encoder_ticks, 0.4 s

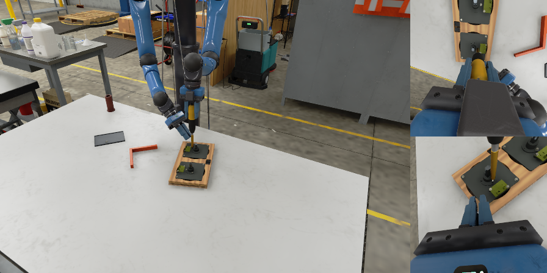R joints -24 15 66 37 -44 128, 565 105 60, 39 63 -67, 85 -53 0, 8. L joints -8 31 83 0 -105 0, 632 138 218, 14 -3 -99, -14 -99 1, 31. Torso joints 734. Base. Camera 1657 290 791, -83 -8 -55, -9 100 1
1770,2216,2799,2464,1546,3502,8,1958,2400,2989,2051,853,2047,31,734,0,0,2048

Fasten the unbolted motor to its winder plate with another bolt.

1770,2215,2800,2463,1546,3503,9,1955,2398,2982,2045,859,2047,0,735,0,0,2048
